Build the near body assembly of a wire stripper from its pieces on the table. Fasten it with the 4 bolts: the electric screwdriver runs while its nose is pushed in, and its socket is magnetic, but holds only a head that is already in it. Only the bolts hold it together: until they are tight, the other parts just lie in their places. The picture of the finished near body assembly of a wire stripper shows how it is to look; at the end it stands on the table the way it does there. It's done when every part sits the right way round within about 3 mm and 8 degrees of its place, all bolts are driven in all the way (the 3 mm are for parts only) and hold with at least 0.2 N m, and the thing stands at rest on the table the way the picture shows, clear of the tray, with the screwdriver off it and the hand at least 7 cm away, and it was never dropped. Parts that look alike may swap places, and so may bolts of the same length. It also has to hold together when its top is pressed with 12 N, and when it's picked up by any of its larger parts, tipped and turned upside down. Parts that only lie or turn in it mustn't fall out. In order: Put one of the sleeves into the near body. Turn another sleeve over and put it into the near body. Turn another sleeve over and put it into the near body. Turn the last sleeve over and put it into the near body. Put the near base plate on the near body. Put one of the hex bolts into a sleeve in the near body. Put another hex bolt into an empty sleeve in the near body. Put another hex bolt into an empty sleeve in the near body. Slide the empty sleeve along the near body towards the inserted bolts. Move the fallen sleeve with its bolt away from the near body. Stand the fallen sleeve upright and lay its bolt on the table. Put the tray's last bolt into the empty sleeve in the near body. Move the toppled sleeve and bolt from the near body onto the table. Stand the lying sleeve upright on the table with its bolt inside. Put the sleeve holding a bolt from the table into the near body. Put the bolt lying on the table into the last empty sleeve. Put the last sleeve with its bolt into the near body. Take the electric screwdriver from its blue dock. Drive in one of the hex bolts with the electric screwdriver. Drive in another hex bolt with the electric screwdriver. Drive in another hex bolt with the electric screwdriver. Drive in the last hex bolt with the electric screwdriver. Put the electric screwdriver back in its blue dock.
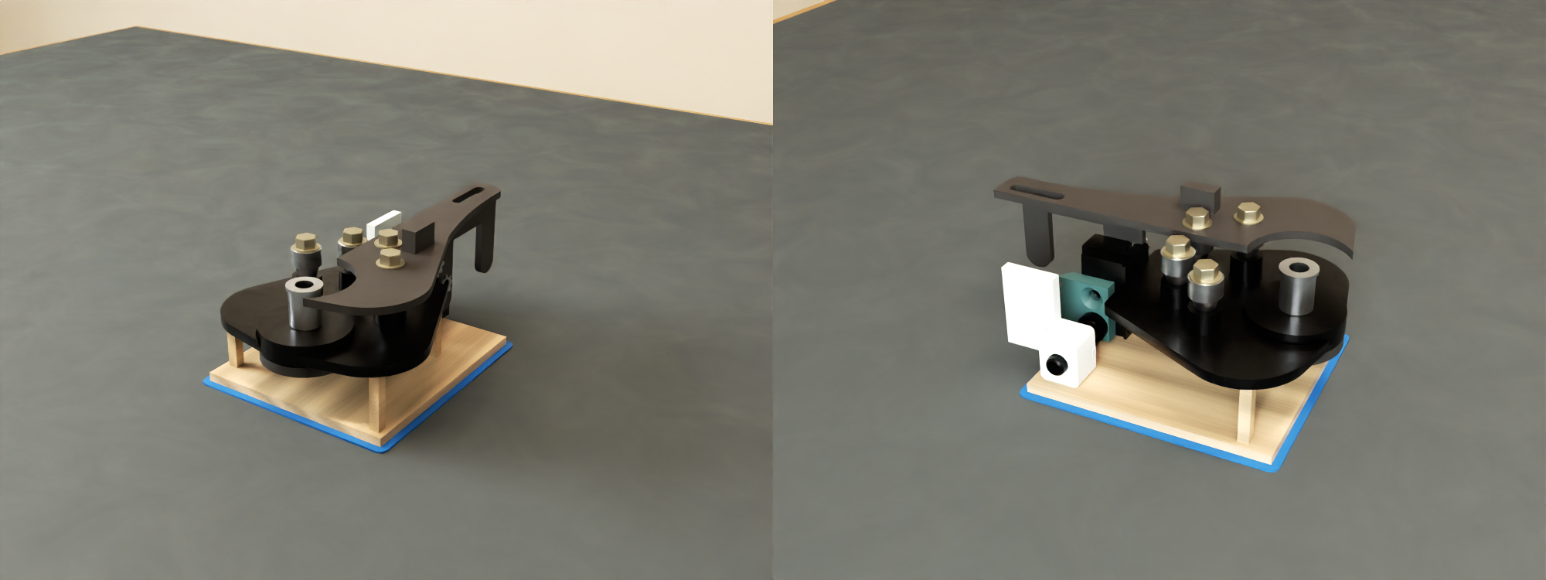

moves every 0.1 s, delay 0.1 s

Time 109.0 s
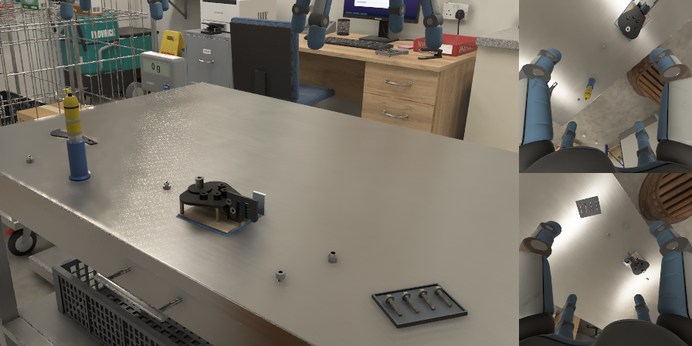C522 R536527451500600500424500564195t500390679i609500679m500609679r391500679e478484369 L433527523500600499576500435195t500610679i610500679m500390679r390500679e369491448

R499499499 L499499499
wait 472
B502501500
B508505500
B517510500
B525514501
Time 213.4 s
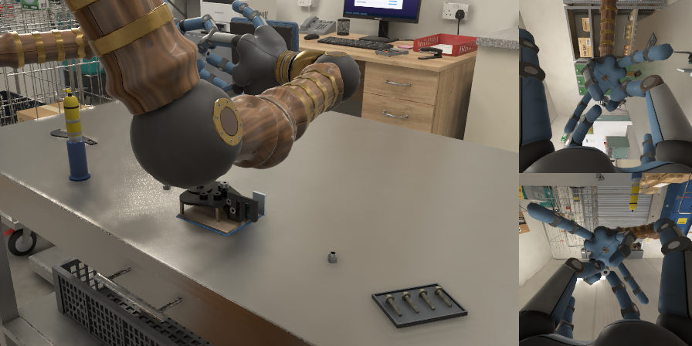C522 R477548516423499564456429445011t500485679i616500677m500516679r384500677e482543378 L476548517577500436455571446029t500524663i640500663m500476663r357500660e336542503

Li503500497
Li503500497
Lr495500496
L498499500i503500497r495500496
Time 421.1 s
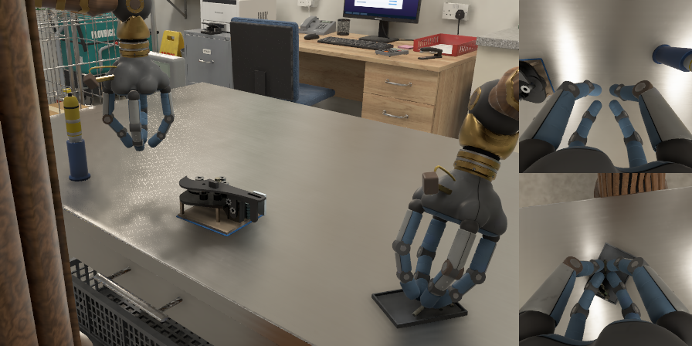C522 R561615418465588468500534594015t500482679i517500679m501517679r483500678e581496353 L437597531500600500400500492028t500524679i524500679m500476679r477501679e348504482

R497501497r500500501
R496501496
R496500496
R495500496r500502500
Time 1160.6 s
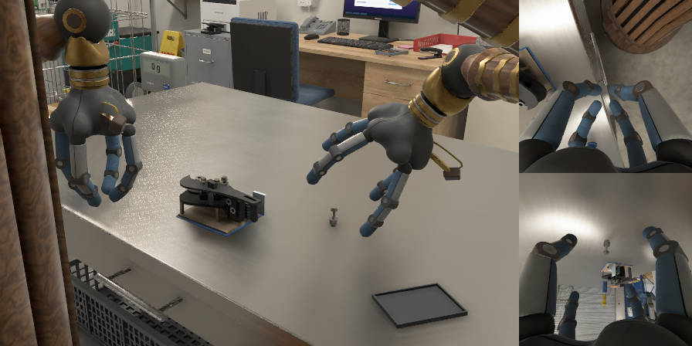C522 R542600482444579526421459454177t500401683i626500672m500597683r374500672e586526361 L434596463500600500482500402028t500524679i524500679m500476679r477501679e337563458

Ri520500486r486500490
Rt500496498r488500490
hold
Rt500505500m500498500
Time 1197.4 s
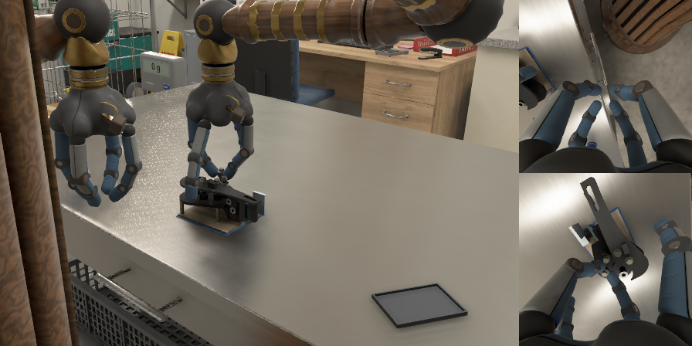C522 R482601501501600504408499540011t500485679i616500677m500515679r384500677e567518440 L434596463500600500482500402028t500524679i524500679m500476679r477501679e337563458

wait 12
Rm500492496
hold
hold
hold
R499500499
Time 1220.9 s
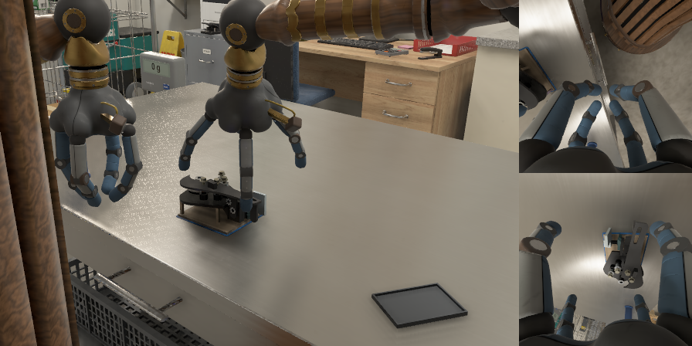C522 R493594494497594534400500492195t500391679i610500679m500609679r390500679e583510418 L434596463500600500482500402028t500524679i524500679m500476679r477501679e338564458

R501499503
R501499503
R501499503
R501498502
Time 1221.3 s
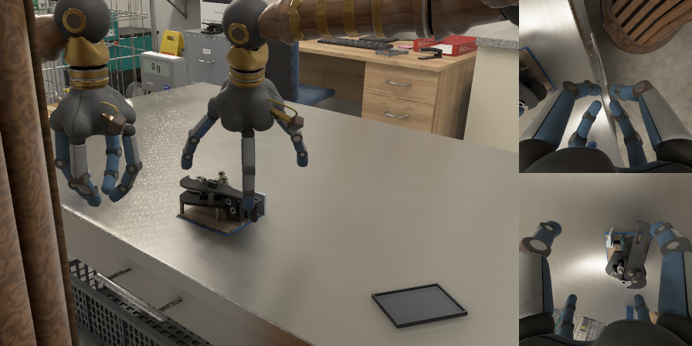C522 R494594495497594534400500492195t500391679i610500679m500609679r390500679e583509418 L434596463500600500482500402028t500524679i524500679m500476679r477501679e338564458

R501498502
hold
hold
hold
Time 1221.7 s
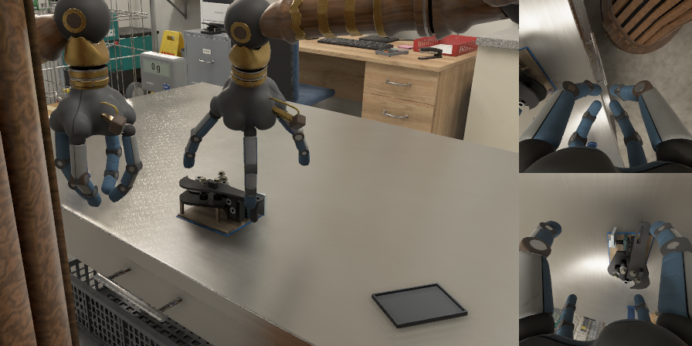C522 R495594496497594534400500492195t500391679i610500679m500609679r390500679e584509418 L434596463500600500482500402028t500524679i524500679m500476679r477501679e338564458

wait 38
R499499500
R500499501
R500499501
R501499501
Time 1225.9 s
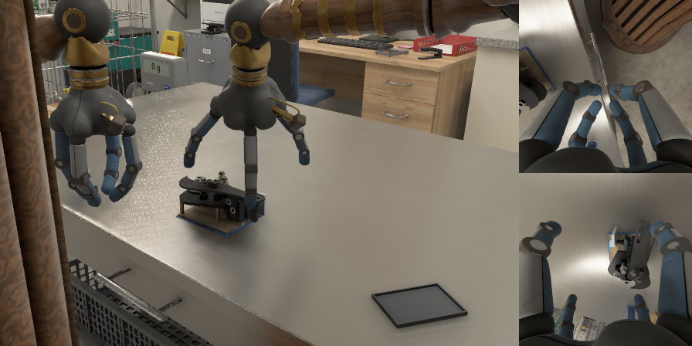C522 R495594497497594534400500492195t500391679i610500679m500609679r390500679e584509418 L434596463500600500482500402028t500524679i524500679m500476679r477501679e338564458

R501499501
R501499501
hold
hold
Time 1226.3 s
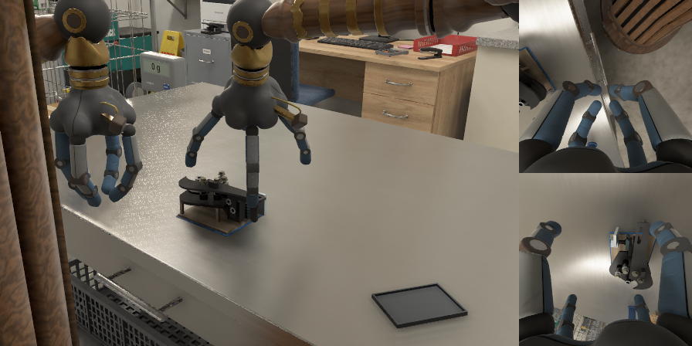C522 R496594498497594534400500492195t500391679i610500679m500609679r390500679e584508418 L434596463500600500482500402028t500524679i524500679m500476679r477501679e338564458

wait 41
R498499498
R495499494
R494494493
R496485495
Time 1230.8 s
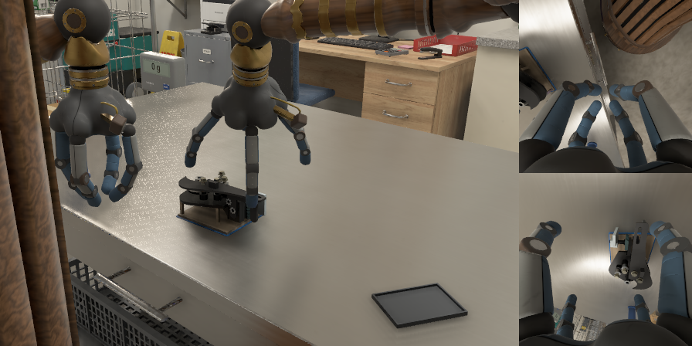C522 R495594496497594534400500492195t500391679i610500679m500609679r390500679e584509418 L434596463500600500482500402028t500524679i524500679m500476679r477501679e338564458

R498476498
R499471499
R499470499e503480504
R500474499
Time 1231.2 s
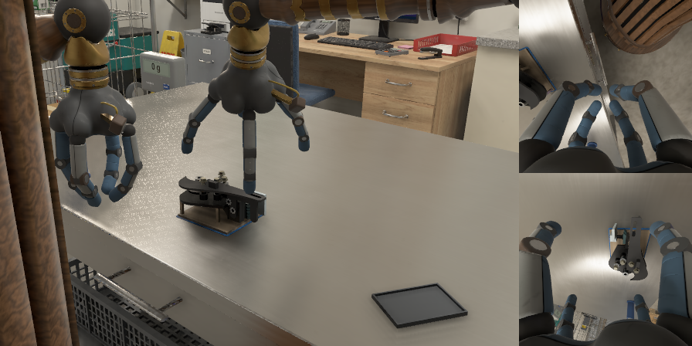C522 R494583495497594534400500492195t500391679i610500679m500609679r390500679e585502419 L434596463500600500482500402028t500524679i524500679m500476679r477501679e337563458

R499482499
R499491499
hold
hold
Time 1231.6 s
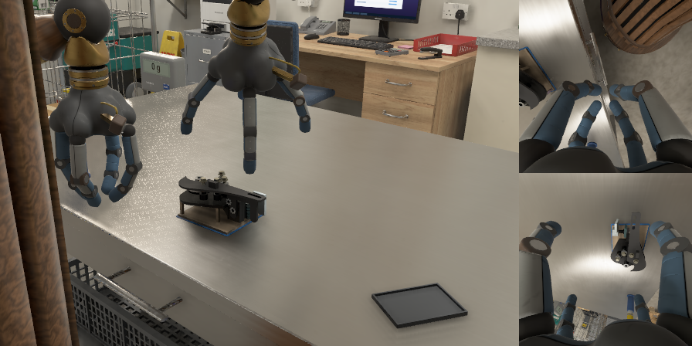C522 R495577495497594534400500492195t500391679i610500679m500609679r390500679e586498419 L434596463500600500482500402028t500524679i524500679m500476679r477501679e337563458

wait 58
R499500500
L499500499e498496500
R499500499 Le497492498
L499500500e496490497
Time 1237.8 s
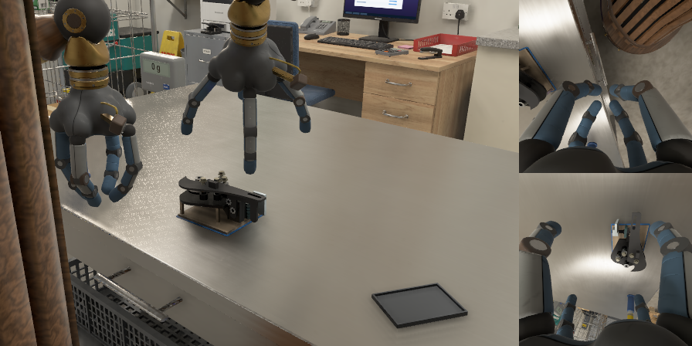C522 R495577496497594534400500492195t500391679i610500679m500609679r390500679e585498419 L434596463500600500482500402028t500524679i524500679m500476679r477501679e337562458

Le496489496
Re498494501 Le496487496
Le495485496
Re497493500 Le495483495
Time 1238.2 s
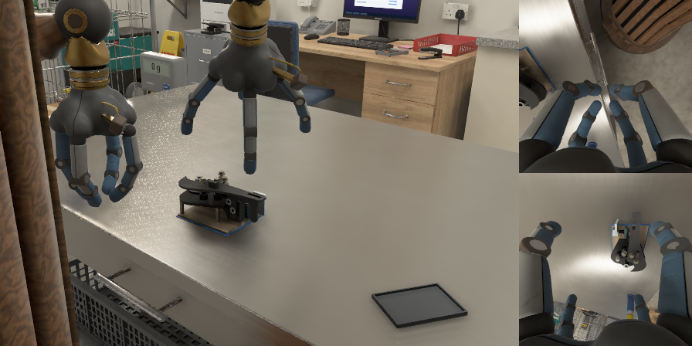C522 R495577495497594534400500492195t500391679i610500679m500609679r390500679e585495419 L434597463499600500482500402028t500524679i524500679m500476679r477501679e335556456

Re497492500 L499500499e495482494
Re497492500 Le495481494
Re496492499 Le496481495
Re496492499 Le496480495
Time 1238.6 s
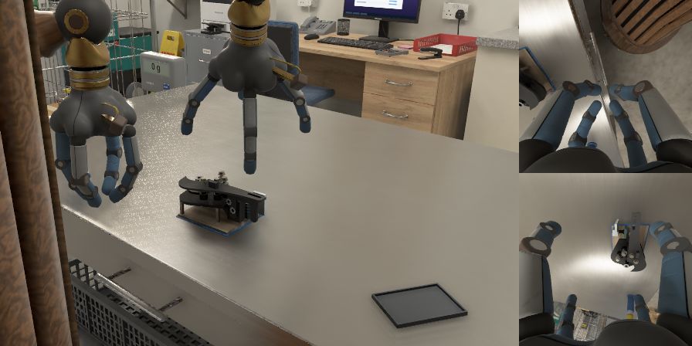C522 R495577495497594534400500492195t500391679i610500679m500609679r390500679e584491418 L434597463499600500482500402028t500524679i524500679m500476679r477501679e333548454

Re496491499 Le496480495
Re496491500 Le497481496
Re496491500 L499499499e497482496
Le498483496
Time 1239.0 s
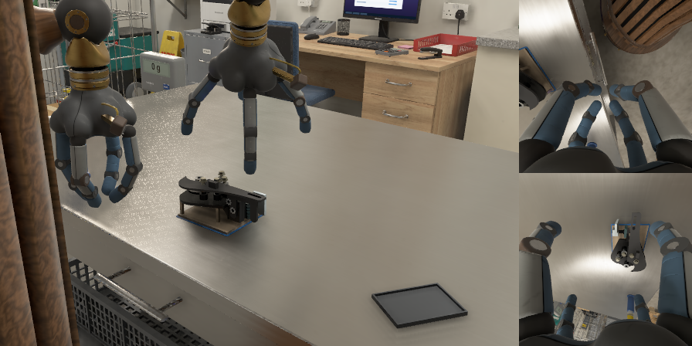C522 R495577495497594534400500492195t500391679i610500679m500609679r390500679e582487417 L434597463499600500482500402028t500524679i524500679m500476679r477501679e332540452

Le498484497
Le499485497
R499498499 Le499487498
L499498499e500489498
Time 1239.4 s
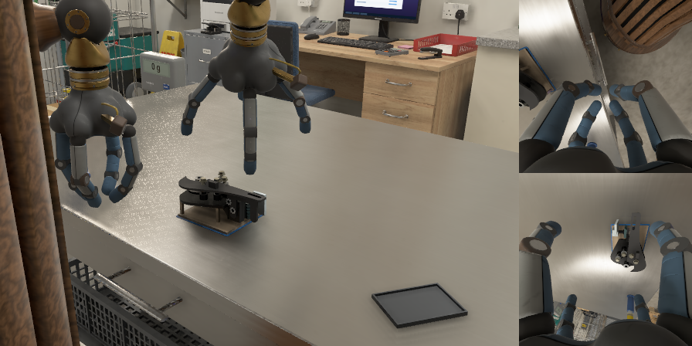C522 R495577496497594534400500492195t500391679i610500679m500609679r390500679e581484417 L434597463499600500482499402028t500524679i524500679m500476679r477501679e331533450

hold
Le500494499
R499498500
hold
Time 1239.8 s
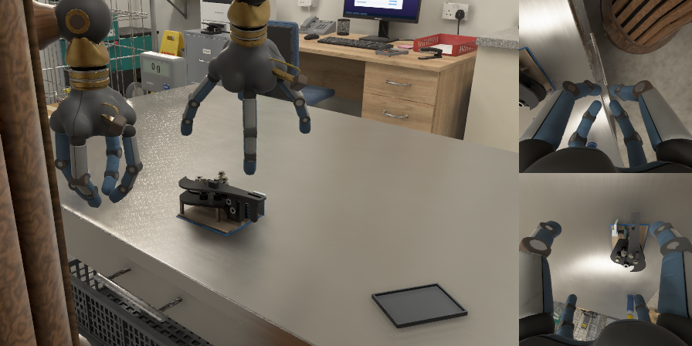C522 R495577495497594534400500492195t500391679i610500679m500609679r390500679e580483416 L434596463500600500482500402028t500524679i524500679m500476679r477501679e331531449

hold
hold
hold
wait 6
L499498500
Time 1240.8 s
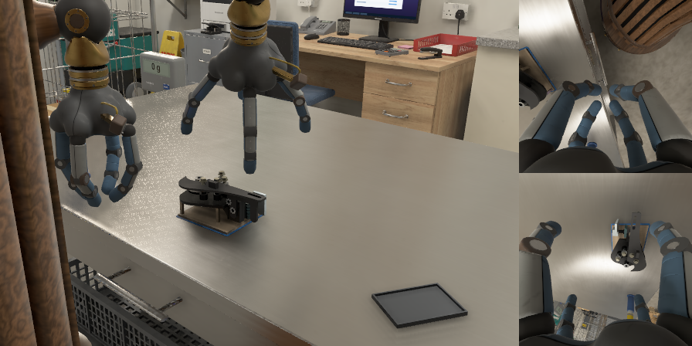C522 R495577496497594534400500492195t500391679i610500679m500609679r390500679e580483416 L434596463500600500482500402028t500524679i524500679m500476679r477501679e331531449

L497491503500499500500
L494482509500498500500t500502500i503500500m500498500r497499500
L487478523500496500500t500504500i504500500m500496500r495499500
L481478535500494500500t500502500i502500500m500498500r497500500
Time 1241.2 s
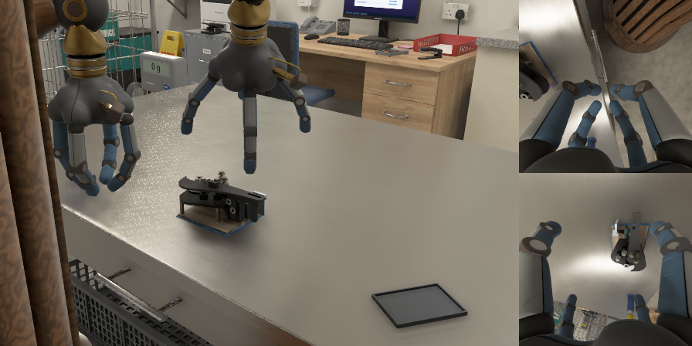C522 R495577495497594534400500492195t500391679i610500679m500609679r390500679e580483416 L432590468500600500485500401031t500526679i526500679m500475679r475500679e329529451

L480478540500492500500t500506500i506500500m500493500r493500500
L481477541500492500500t500502500i502500500m500497500r498500500e492488511
L481476540500492500500t500507500i507500500m500493500r493500500e491484515
L481476539500492500500t500502500i502500500m500498500r498500500e487474524
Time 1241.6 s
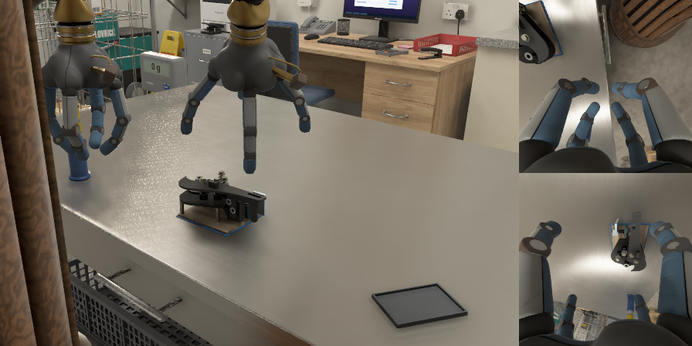C522 R495577496497594534400500492195t500391679i610500679m500609679r390500679e580483416 L423580486500600499497499400041t500530679i530500679m500470679r470500679e325524455

L481478540500492500500t500507500i507500500m500493500r493500500e488473525
L482479542501492500500t500502500i503500500m500498500r498500500
L482479542501492500500t500507500i508500500m500493500r493500500
L481478542500492500500t500502500i503500500m500498500r498500500e497483514
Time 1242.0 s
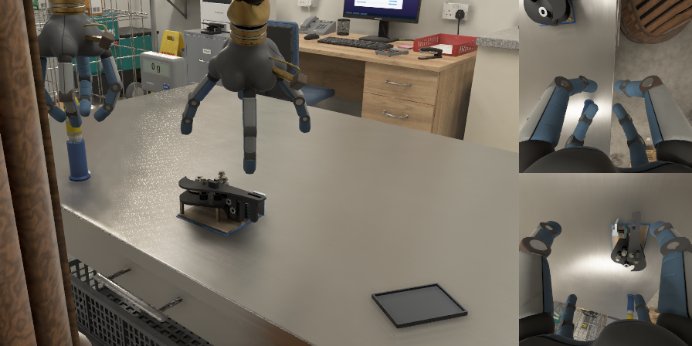C522 R495577496497594534400500492195t500391679i610500679m500609679r390500679e580483416 L415571505500600500510500400052t500536679i536500679m500465679r465500679e320515463

L481480543500492500500t500507500i507500500m500493500r493500500
L481483544501492500500t500509500i509500500m500490500r490500500
L481487543501492500500
L481490543501492500500e500484514
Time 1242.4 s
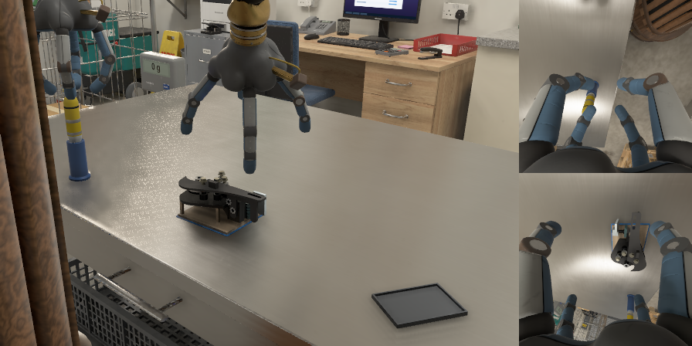C522 R495577496497594534400500492195t500391679i610500679m500609679r390500679e580483416 L406563524500600499522499402071t500546679i545500678m500455679r455500679e320508468

L480495542501493500500
L480499541501493500500
L487508528501494500500
L493514514501496500500
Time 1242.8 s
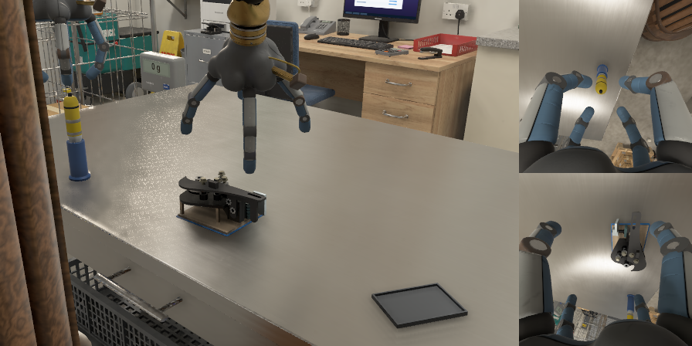C522 R495577496497594534400500492195t500391679i610500679m500609679r390500679e580483416 L399564541500600499532499405075t500547679i547500679m500453679r453500679e321504473

L497510504502498500500
L499503499502499500500
hold
hold
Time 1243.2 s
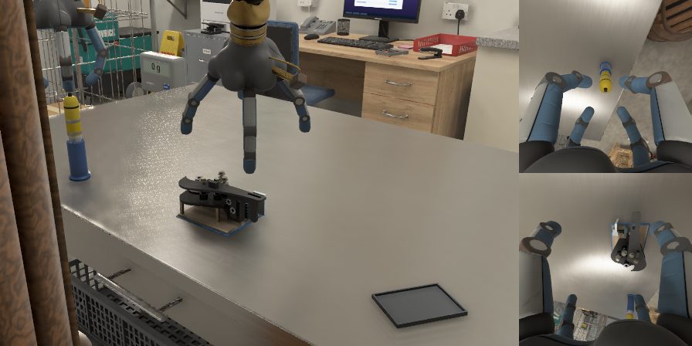C522 R495577495497594534400500492195t500391679i610500679m500609679r390500679e580483416 L398566542500600500534500406075t500547679i547500679m500453679r453500679e321505472

L500499499
hold
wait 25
L499500499
L499508499e502499502
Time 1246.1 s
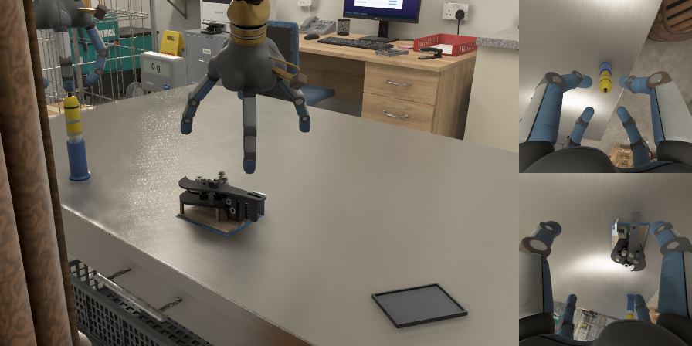C522 R495577496497594534400500492195t500391679i610500679m500609679r390500679e580483416 L398566542500600500534500406075t500547679i547500679m500453679r453500679e321505472

L499518499
L500527499
L501532499
L501529500
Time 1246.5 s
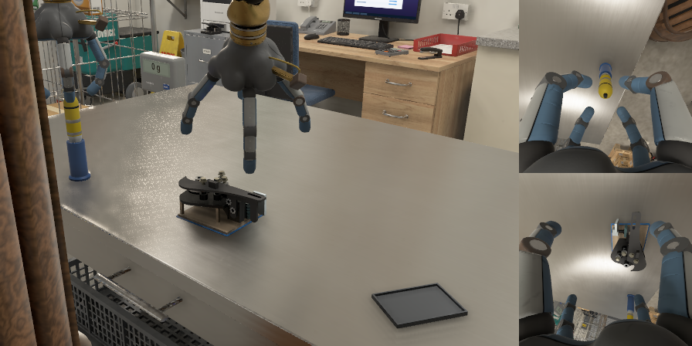C522 R495577496497594534400500492195t500391679i610500679m500609679r390500679e580483416 L398576542500600500534500406075t500547679i547500679m500453679r453500679e323509470

L500523499e506506499
L500514498
hold
hold
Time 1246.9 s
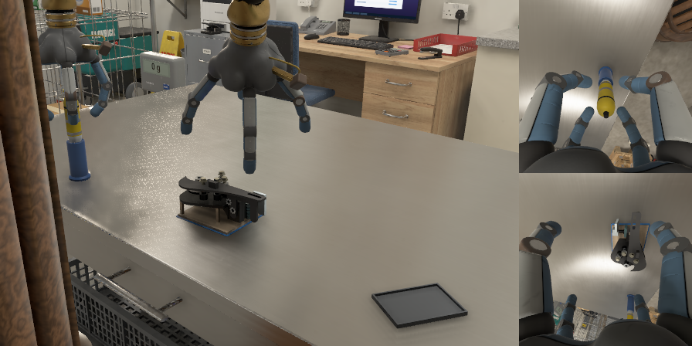C522 R495577496497594534400500492195t500391679i610500679m500609679r390500679e580483416 L399585542500600500534500406075t500547679i547500679m500453679r453500679e324511469

L499499499
Lt500495500i497500500m500504500r504500500
Lt500494500i496500500m500505500r505500500
Lt500494500i496500500m500505500r505500500
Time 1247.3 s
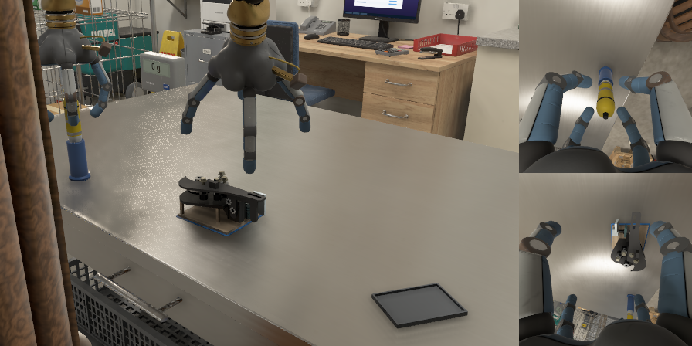C522 R495577496497594534400500492195t500391679i610500679m500609679r390500679e580483416 L399585542500600500534500406071t500545679i546500679m500454679r454500679e324511469

Lt500494500i496500500m500505500r505500500
Lt500494500i496500500m500505500r505500500
Lt500494500i496500500m500505500r505500500
Lt500494500i496500500m500505500r505500500
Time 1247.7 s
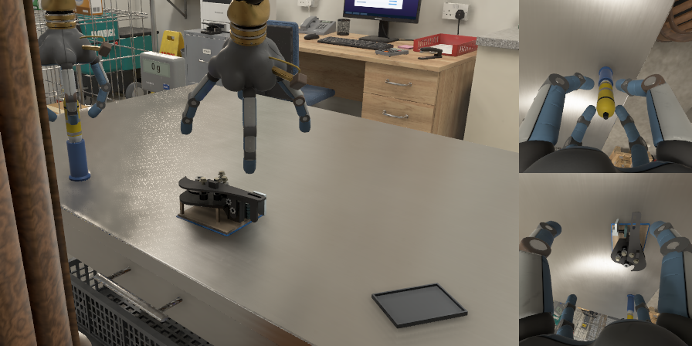C522 R495577496497594534400500492195t500391679i610500679m500609679r390500679e580483416 L399585542500600500534500406057t500537679i541500679m500460679r460500679e324511469

Lt500494500i496500500m500505500r505500500
Lt500494500i496500500m500505500r505500500
Lt500494500i496500500m500505500r505500500
Lt500494500i496500500m500505500r505500500
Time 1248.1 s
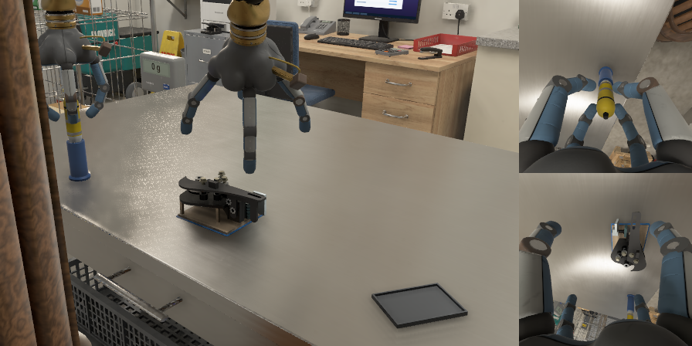C522 R495577496497594534400500492195t500391679i610500679m500609679r390500679e580483416 L399585542500600500534500406044t500530679i536500679m500466679r466500679e324511469

Lt500494500i496500500m500505500r505500500
Lt500494500i496500501m500505500r506500500
Lt500494500i496500501m500505500r506500500
Lt500500499i495500500m500505500r506500500
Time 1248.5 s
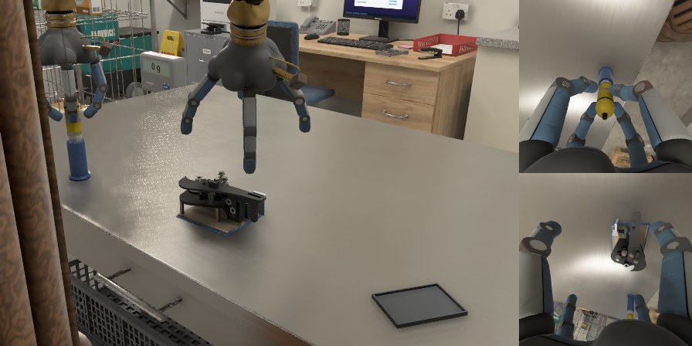C522 R495577496497594534400500492195t500391679i610500679m500609679r390500679e580483416 L399585542500600500534500406031t500523680i532500679m500472679r472500679e324511469

Li494500499m500506499r506500499
Li494500499m500500499r506500499
Li495500500r501500500
Li495500500
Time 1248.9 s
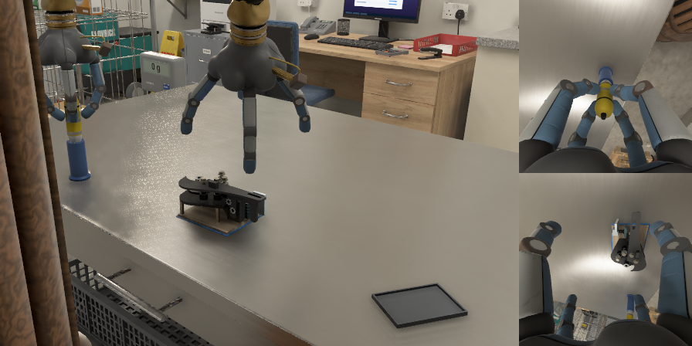C522 R495577496497594534400500492195t500391679i610500679m500609679r390500679e580483416 L399585542500600500534500406030t500524679i526500679m500474679r477500679e324511469

Lt500494497i492500496m500510496r509500495
Lt500486492i480500488m500523489r523500487
Lt500478487i469500479m500533480r534500478
Lt500478487i469499479m500532480r534499478
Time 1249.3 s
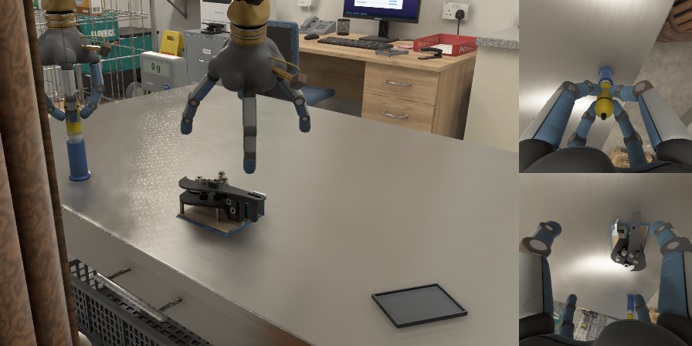C522 R495577496497594534400500492195t500391679i610500679m500609679r390500679e580483416 L399585542500600500534500406026t500522678i523501678m500476678r478501678e324511469

hold
hold
hold
hold
